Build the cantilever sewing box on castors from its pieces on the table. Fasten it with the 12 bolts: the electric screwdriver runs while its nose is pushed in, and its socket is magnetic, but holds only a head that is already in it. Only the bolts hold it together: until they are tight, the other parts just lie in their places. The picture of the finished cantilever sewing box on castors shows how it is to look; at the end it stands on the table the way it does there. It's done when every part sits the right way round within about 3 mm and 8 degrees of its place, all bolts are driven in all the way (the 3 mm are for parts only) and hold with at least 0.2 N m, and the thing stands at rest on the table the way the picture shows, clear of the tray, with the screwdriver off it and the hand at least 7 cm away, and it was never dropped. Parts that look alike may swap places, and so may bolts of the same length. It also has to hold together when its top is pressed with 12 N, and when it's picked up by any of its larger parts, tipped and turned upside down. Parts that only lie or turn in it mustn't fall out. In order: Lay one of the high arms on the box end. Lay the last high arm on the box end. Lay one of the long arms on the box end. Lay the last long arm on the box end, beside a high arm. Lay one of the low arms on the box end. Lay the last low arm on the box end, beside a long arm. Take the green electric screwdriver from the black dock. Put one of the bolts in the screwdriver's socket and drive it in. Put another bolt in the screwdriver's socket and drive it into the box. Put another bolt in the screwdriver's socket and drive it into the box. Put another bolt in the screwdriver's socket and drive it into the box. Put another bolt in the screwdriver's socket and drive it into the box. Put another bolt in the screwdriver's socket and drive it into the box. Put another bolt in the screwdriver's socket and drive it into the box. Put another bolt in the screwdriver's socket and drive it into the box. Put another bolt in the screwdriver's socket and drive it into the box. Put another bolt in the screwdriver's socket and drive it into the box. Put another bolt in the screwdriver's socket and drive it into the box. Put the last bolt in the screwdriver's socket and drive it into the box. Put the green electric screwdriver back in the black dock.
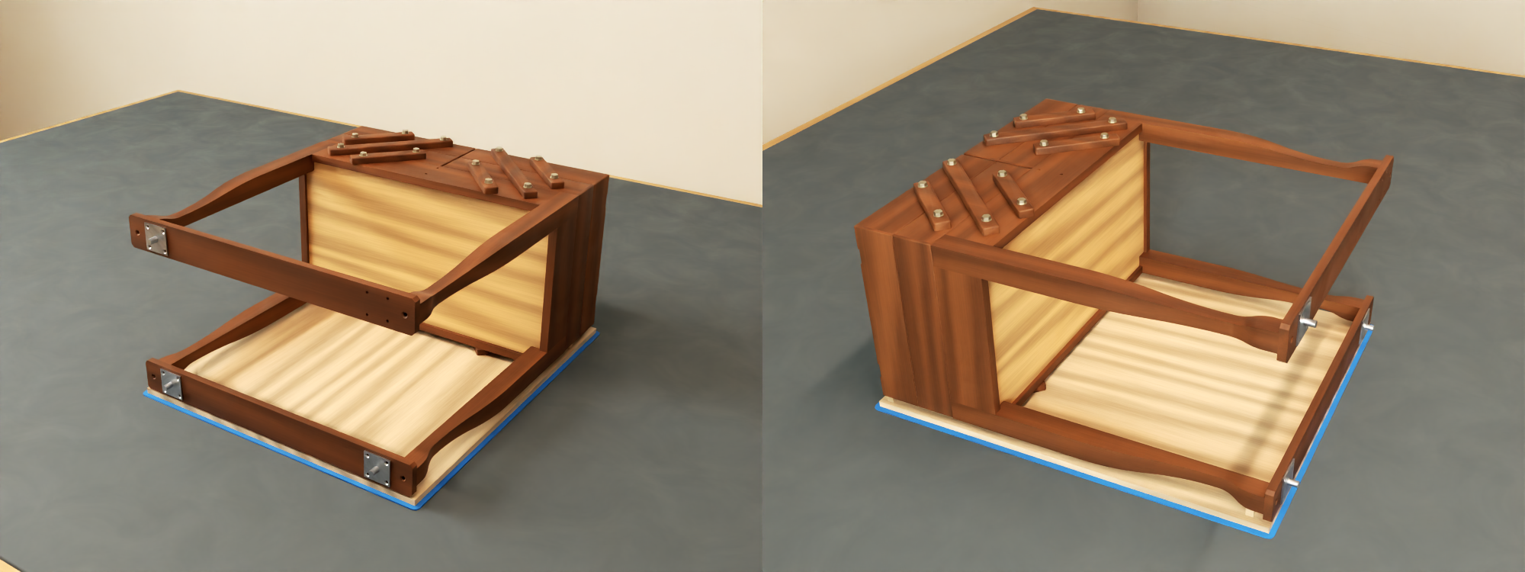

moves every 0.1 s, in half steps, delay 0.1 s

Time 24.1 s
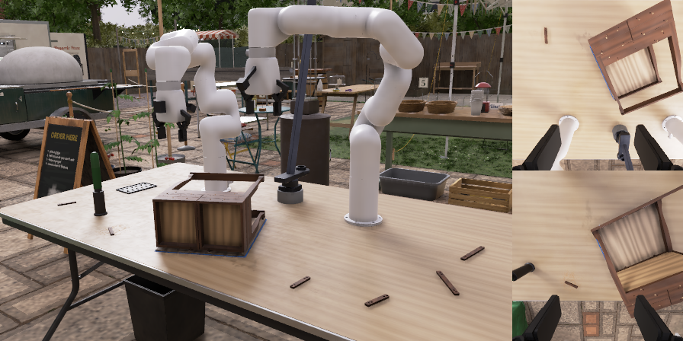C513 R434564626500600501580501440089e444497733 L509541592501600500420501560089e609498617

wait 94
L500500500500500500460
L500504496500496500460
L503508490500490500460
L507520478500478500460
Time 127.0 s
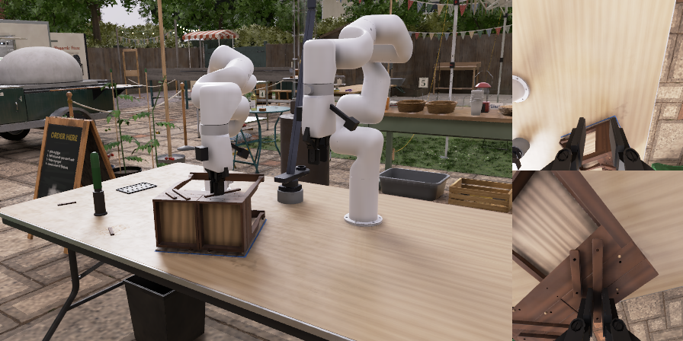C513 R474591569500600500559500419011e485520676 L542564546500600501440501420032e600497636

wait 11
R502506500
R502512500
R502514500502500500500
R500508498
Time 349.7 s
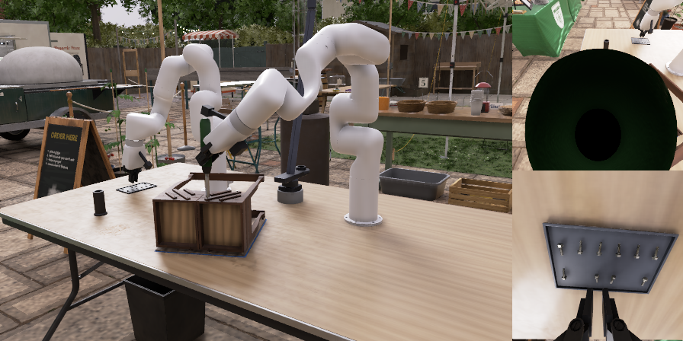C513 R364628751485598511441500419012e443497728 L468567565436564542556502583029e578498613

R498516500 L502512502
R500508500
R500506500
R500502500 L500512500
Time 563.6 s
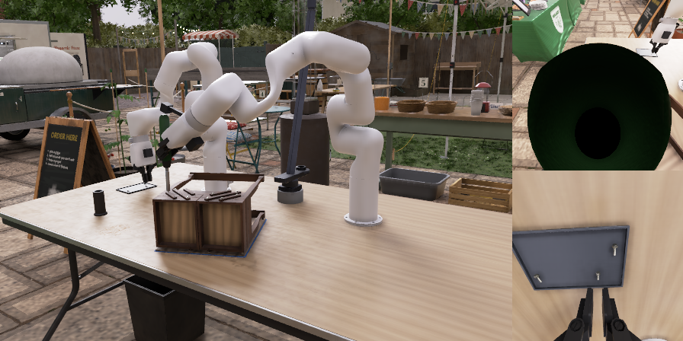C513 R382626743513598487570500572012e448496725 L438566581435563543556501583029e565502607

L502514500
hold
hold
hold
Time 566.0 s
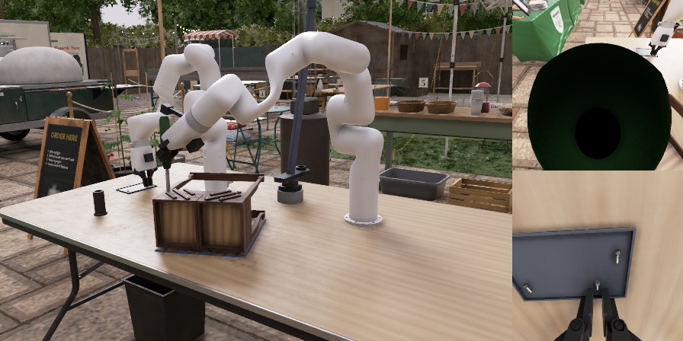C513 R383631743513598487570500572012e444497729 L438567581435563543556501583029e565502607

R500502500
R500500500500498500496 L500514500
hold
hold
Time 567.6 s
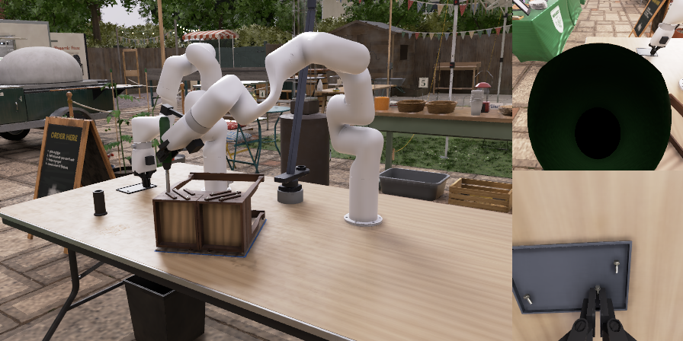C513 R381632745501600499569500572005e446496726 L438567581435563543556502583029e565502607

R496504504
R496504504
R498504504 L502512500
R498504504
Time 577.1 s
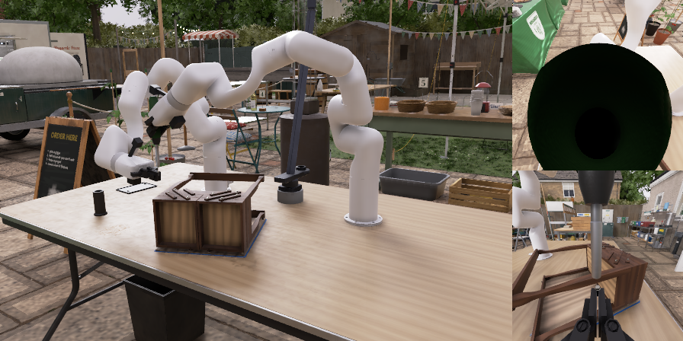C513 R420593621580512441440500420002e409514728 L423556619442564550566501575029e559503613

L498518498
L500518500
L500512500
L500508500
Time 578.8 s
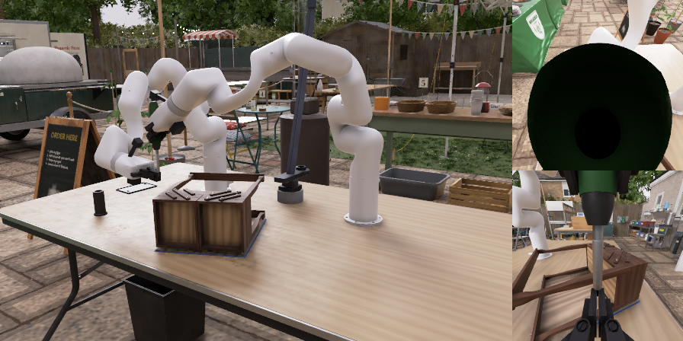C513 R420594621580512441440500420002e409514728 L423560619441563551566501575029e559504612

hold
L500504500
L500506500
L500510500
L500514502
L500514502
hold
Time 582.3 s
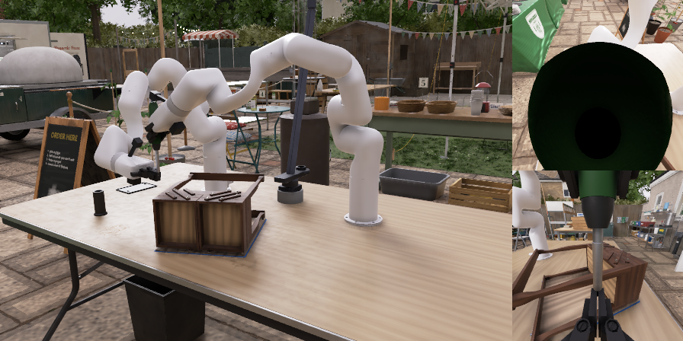C513 R420593621580512441441500420002e409514728 L422560619442564550566501575029e558504612

hold
hold
hold
hold
R496500504 L500492498
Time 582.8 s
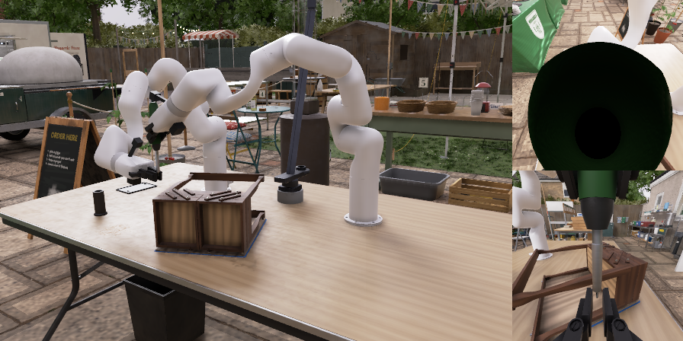C513 R420593621580512441441500420013e409514728 L422561619442564551566501575029e558504612

R487500509 L500480498
R471502522504500498503 L503472490
R456502539510502497503 L509470477500498502500
R447506557526506494503 L521482451500496500500
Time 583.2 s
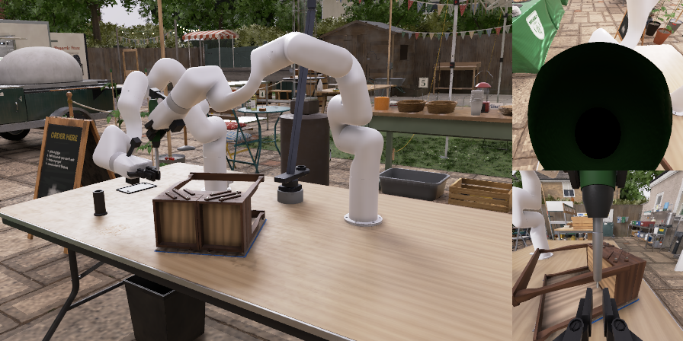C513 R418593623580512441441500420013e409514729 L422558619442563551566501575029e559504612

R452510571547508489495 L532492428500494500500
R457516580565512482500 L539498410500494500500
R459520586575518478500 L544498404502494500500
R463522586579524479500 L544500400502494500500
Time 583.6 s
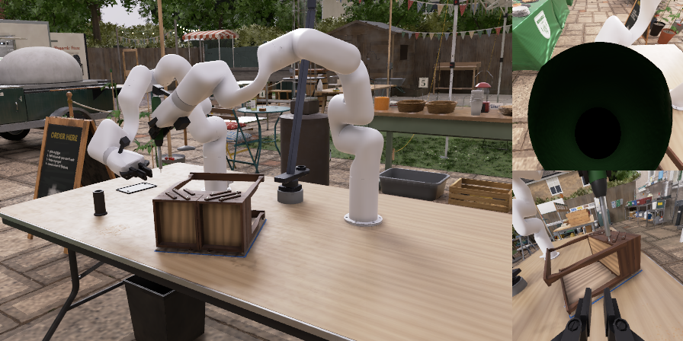C513 R407596638577524441437530428013e416509730 L428555606439563548563502578029e563502612

R463524588581528479500 L546498397500492500500
R461524586579532481500 L546500397500492500500
R461522586577536482500 L544500404500494500500
R461522586575542484500 L537508414500494500500
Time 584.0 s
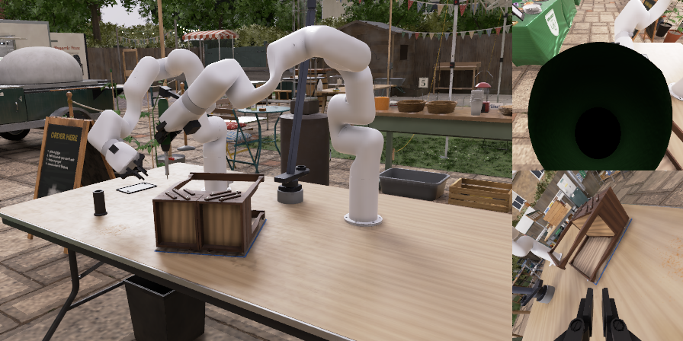C513 R399600656571544445434569471011e426503728 L438555585437563545559501581029e567501609

R463522586573546484500 L528518434500494500500
R461522586571550486500 L516526463
R459520586571552488500 L507528482
R461522588567556490500 L502522494
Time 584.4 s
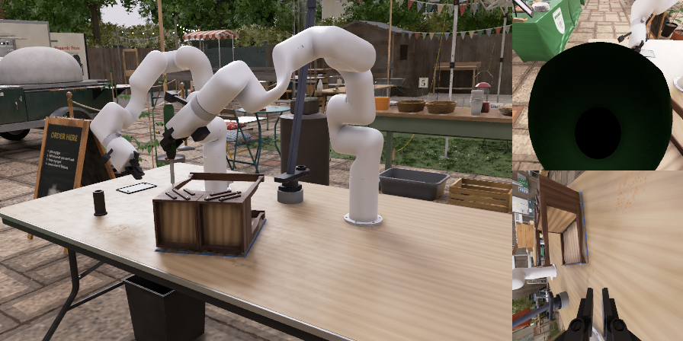C513 R393604672562561451442578523011e435499725 L443558572435563543556501583029e568502606

R461522586564558494500 L500512502
R463520586560562496500
R461518586558566497500
R461520590554570499500
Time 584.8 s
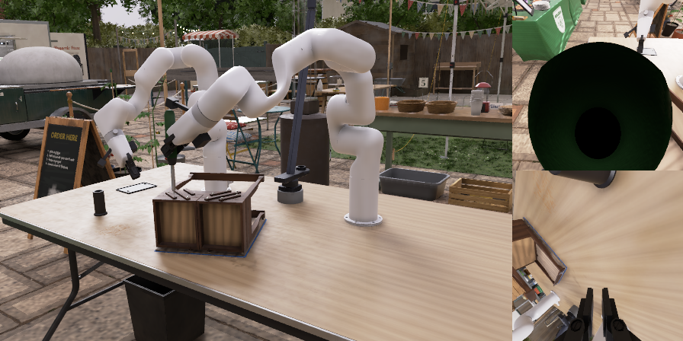C513 R384608691547580463472553580012e441497724 L444562570435563543556501583029e567502605

R459520586552570501500
R461520586548572505500 L500498498
R459520584544574507500
R461522582540572508500
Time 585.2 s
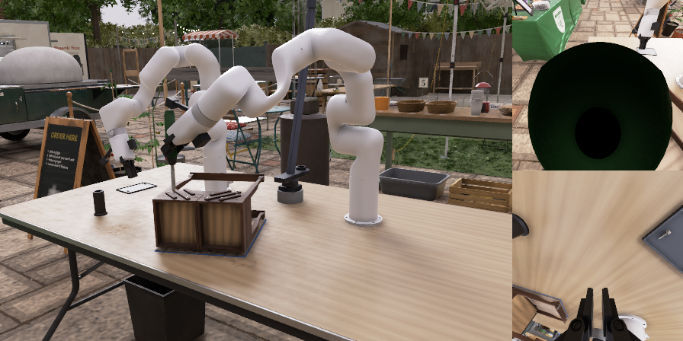C513 R377611707533590473513524596011e445497724 L444562570435563543556501583029e567502605

R466524568531562510500
R475534555523548509500
R486548533514530507500
R493554518508518504500
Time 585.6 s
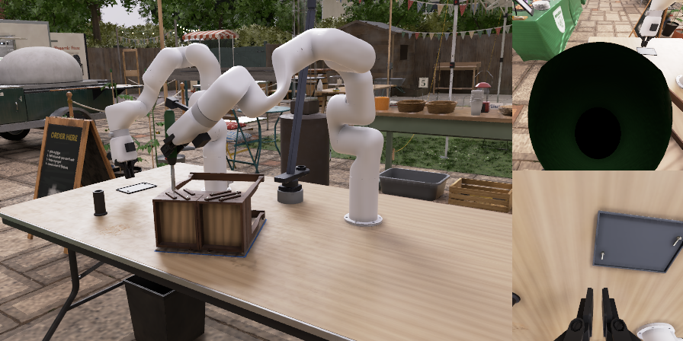C513 R369617724516598486560502580011e444497725 L444562570435563543556501583029e567502605

R498544504
R498526500
hold
hold
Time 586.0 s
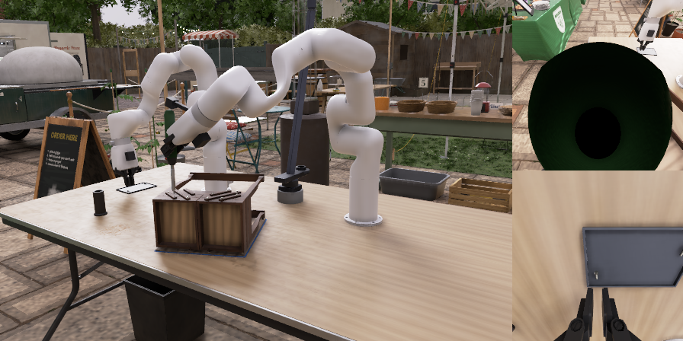C513 R368626726514598488566500575012e439498728 L444562570435563543556501583029e567502605

L500498500
R500500498
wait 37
L502502500
L502506500
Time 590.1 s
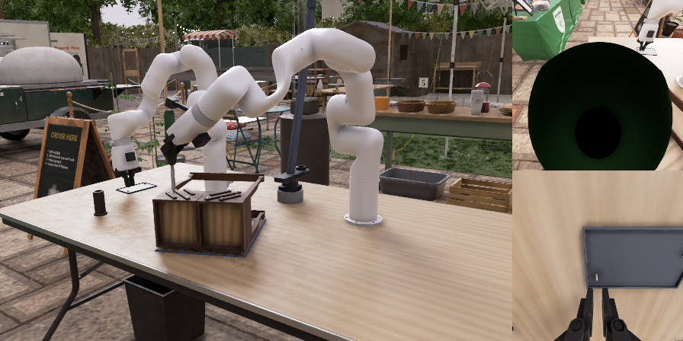C513 R368626726513598488566500575011e439498728 L444562570435563543556501583029e567502605

L502510500
L500510500
L500510500
L500510502
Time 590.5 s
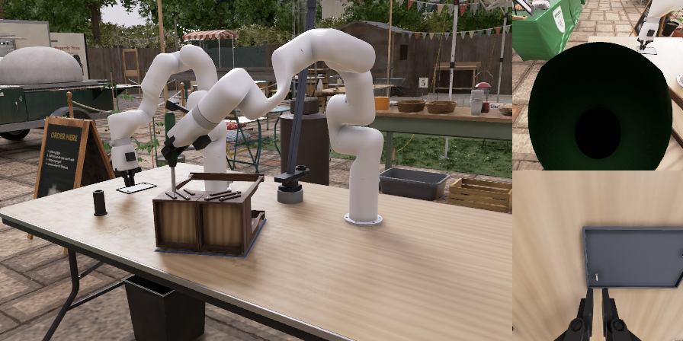C513 R368626726513598488566500575011e439498728 L444564570435563543556501583029e567502605

L502510500
L502510500
L500508500
L500508500
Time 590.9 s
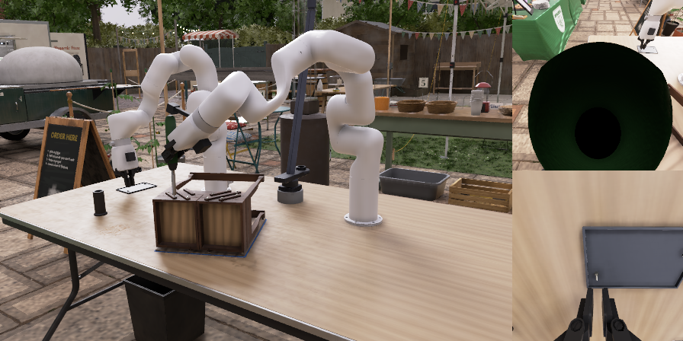C513 R368626726513598488566500575011e439498728 L444566570435563543556502583029e567502605

L502512500
hold
L502512500
hold
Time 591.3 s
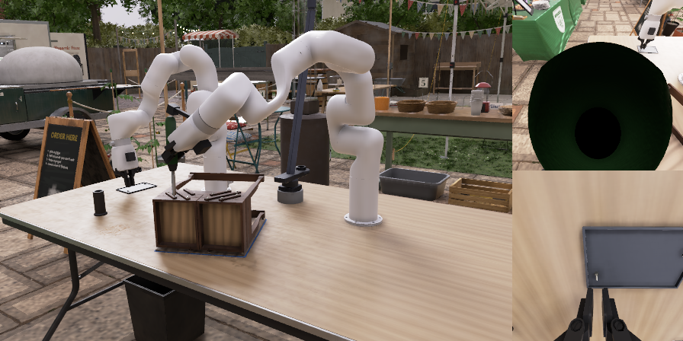C513 R368626726513598488566500575011e439498728 L444566570435563543556502583029e567502605

hold
L500512500
hold
hold
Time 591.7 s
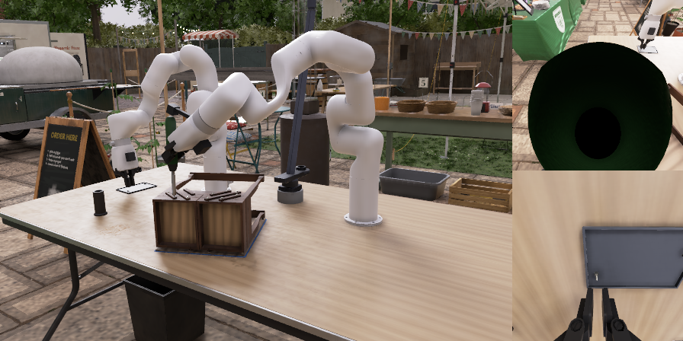C513 R368626726513598488566500575011e439498728 L444566570435563543556502583029e567502605

L502512500
hold
hold
hold
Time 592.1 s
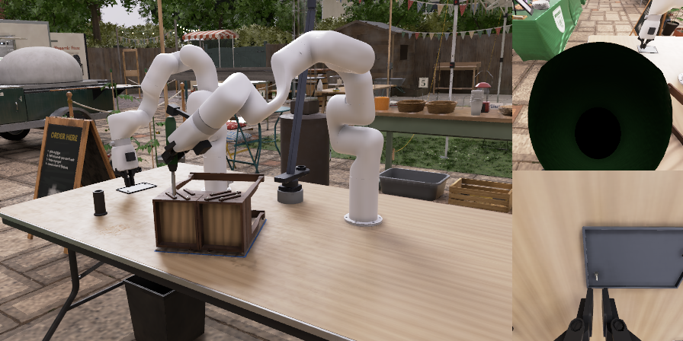C513 R368626726513598488566500575011e439498728 L444567570435563543556502583029e567502605

hold
hold
hold
L500512500
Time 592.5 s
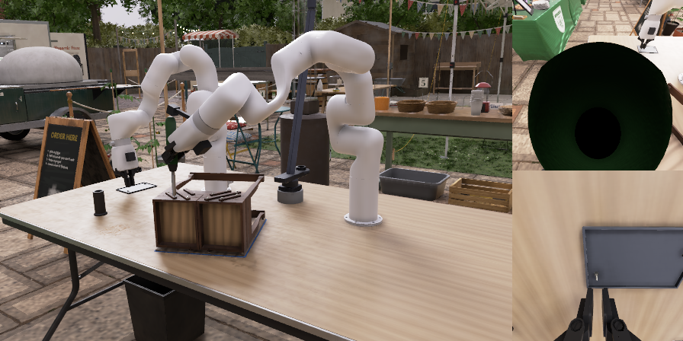C513 R368626726513598488566500575011e439498728 L444567570435563543556502583029e567502605

hold
hold
L502512500
hold
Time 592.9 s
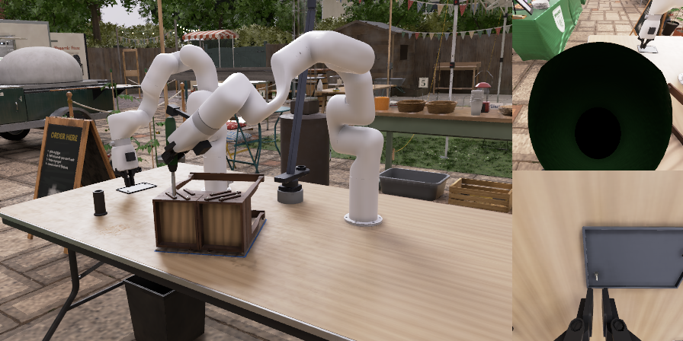C513 R368626726513598488566500575011e439498728 L444567570435563543556502583029e566503605

hold
hold
R500506500500496500500
R502516500500492500500e489504513
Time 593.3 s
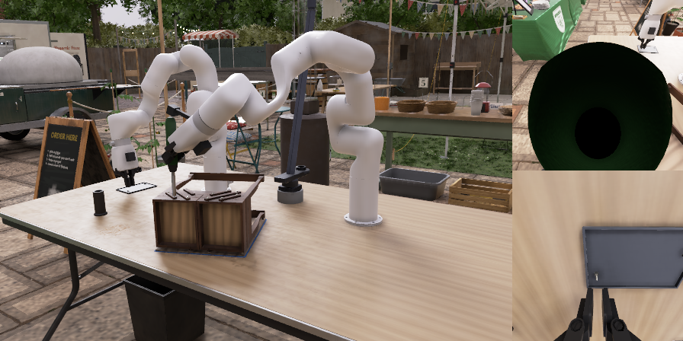C513 R368626726513598488566500575011e439498728 L444567570435563543556502583029e566503605

R502522500500492498500 L500512500
R502522500
R498518500500498500500
R502514502 L502512500
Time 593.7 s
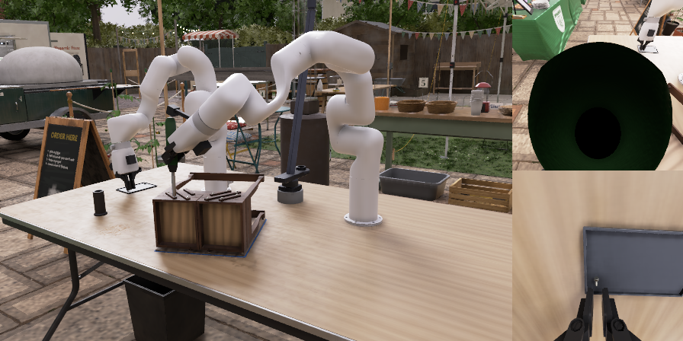C513 R368630726515598488562500578011e436499730 L444567570435563543556502583029e566503605

hold
hold
R498500498500500502497
hold
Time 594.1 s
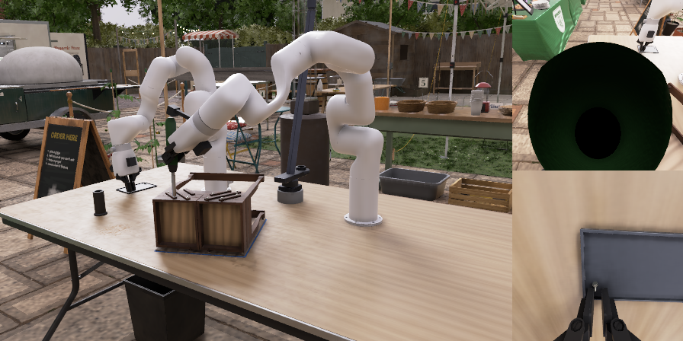C513 R368631726515598488562500578011e435500731 L444567570435563543556502583029e566503605

L502512500
hold
hold
R500500504 L500512500
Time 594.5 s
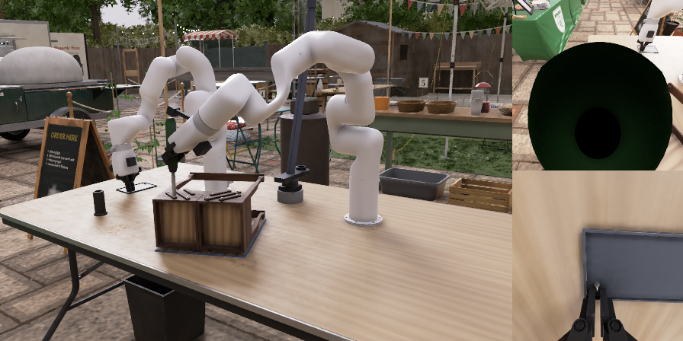C513 R368631726514598488562500578006e435500731 L444567570435563543556502583029e566503605

R496500508
R493502512502500502500
R491502510506500504500 L502512500
R496504506511500513500
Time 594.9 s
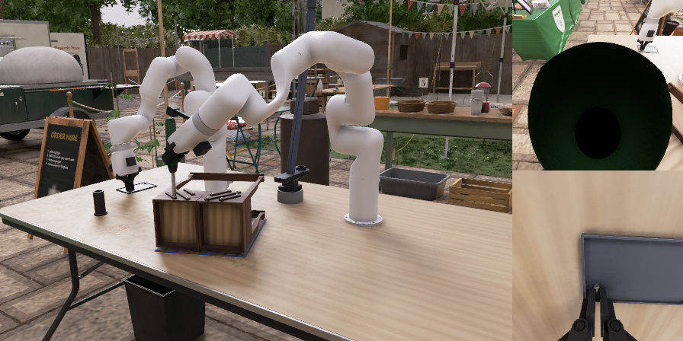C513 R367631727513598489562501578006e434500731 L444567570435563543556502583029e566503605

R496504504517500521500
R500504502515500519500
R498504502
L502514500
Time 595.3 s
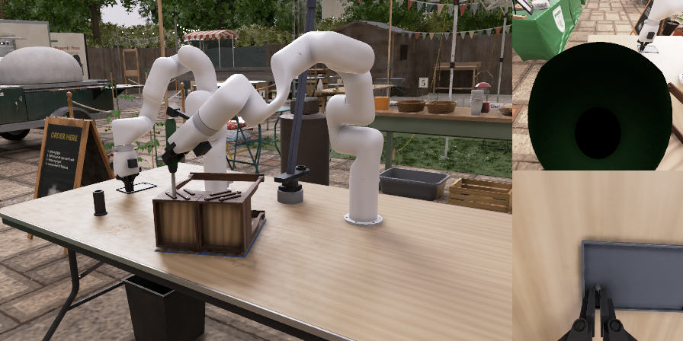C513 R366632728503600498562500578006e437499729 L444567570435563543556502583029e566503605

R498504502500498500494
R496504502 L502512500
R496498502
R496498504 L500512500
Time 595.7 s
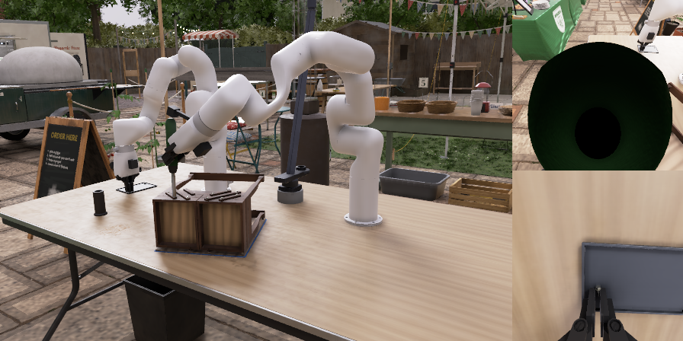C513 R366632729502600499561500579006e437499729 L444568570435563543556502583029e566503605

R498506502
hold
hold
L502514500
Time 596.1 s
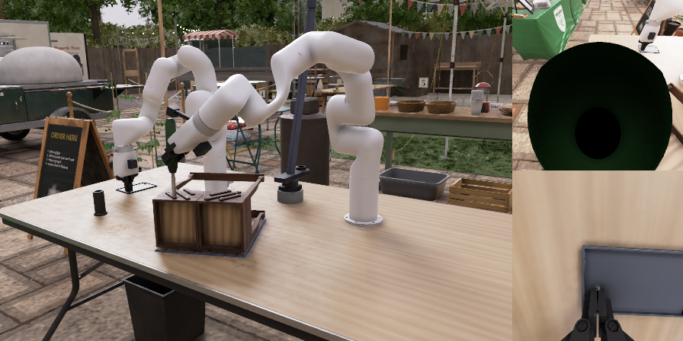C513 R365633729502600499562500579002e437499729 L444568570435563542555502583029e566503605

hold
hold
L502512500
hold
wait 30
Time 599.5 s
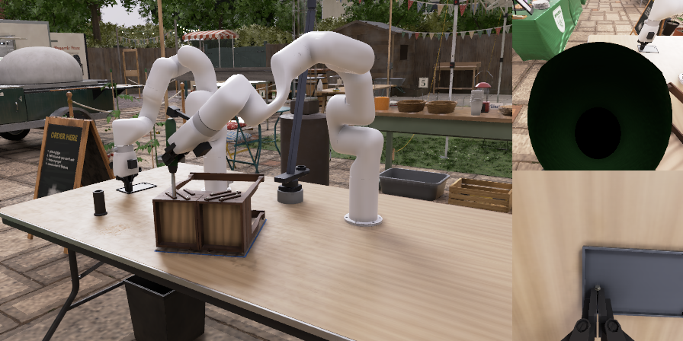C513 R365633729501600499561500579002e437499729 L444568570435563543556502583029e566503605

hold
hold
hold
hold
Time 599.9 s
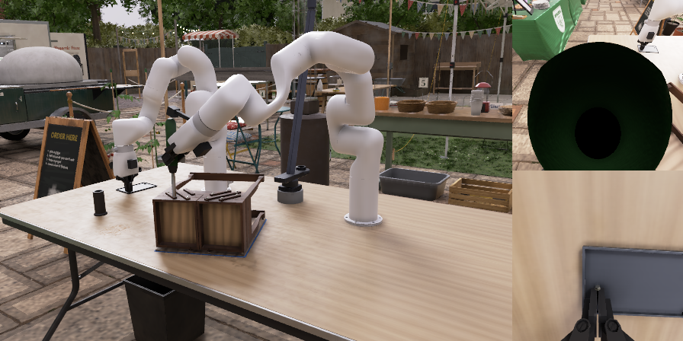C513 R365633729501600499561500579002e437499729 L444568570435563543556502583029e566503605

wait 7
R502494500 L502506500
R502484498 L502496502
R502464492498496498500 L500480502
R507452484496486496500 L500464504
R514452467490470491500 L493452520500502498500
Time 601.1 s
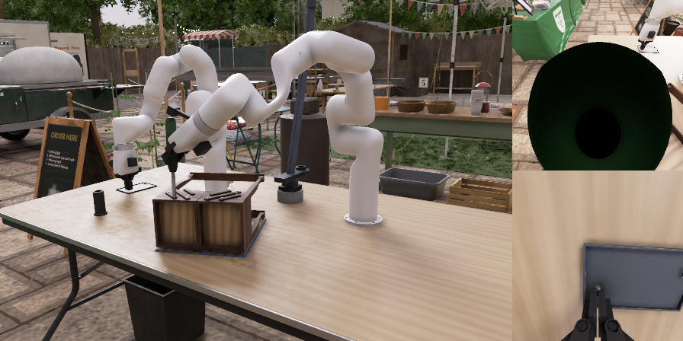C513 R366629729502600498561500579002e440498728 L444567570435563542556502583029e567502605

R525466447485454485500 L482456539500504500500
R532474428477438483500 L470476566500506498500
R537476418469428480500 L463478580500506500500
R541476412463424482500 L459474592500506502500
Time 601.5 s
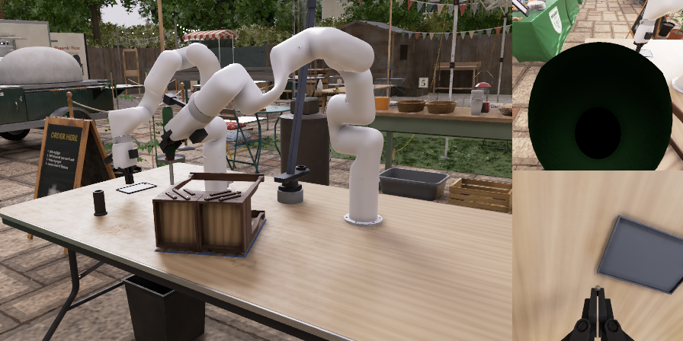C513 R370621719512599491534505594002e446496723 L441560578437563544558501582029e567502607

R544474406457422483500 L458480598500506500500
R541476408455426487500 L460480596500506500500
R541476408451428489500 L459478592500508502500
R544474406444428493500 L460482594500508502500
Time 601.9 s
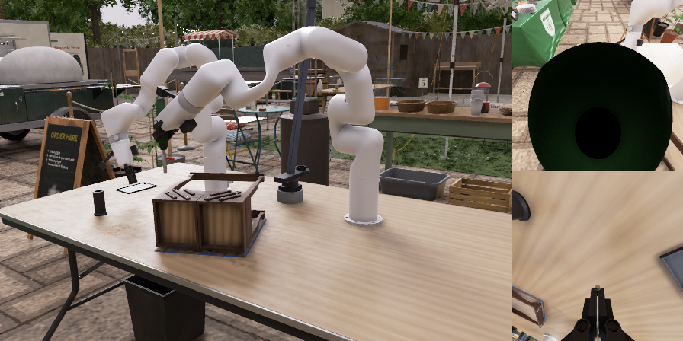C513 R379616701531592476483530594002e444497723 L432555597439563547561501579029e565501611

R546474406440430495500 L463484590500506500500
R543472408438434498500 L470490570500504500500
R541472410436440500500e463510514 L477500549500504500500
R539472410434444504500 L487514525
